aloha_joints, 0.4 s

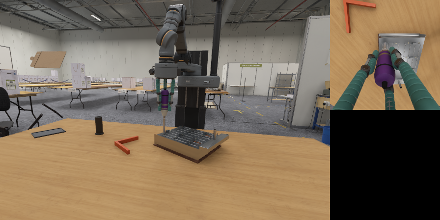R joints 24 -19 43 96 -17 53 -119, 578 -107 958, -9 -3 -100, -97 -21 9, 36. Torso joints 844. Base. Camera 1294 29 1086, -97 -18 -19, -19 98 2
[0.417, -0.329, 0.756, 1.676, -0.295, 0.925, -2.080, 0.28, 0.844, 0.000, 0.000, 0.000]

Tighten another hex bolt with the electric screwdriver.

[0.448, -0.355, 0.700, 1.794, -0.243, 0.792, -2.055, 0.00, 0.845, 0.000, 0.000, 0.000]
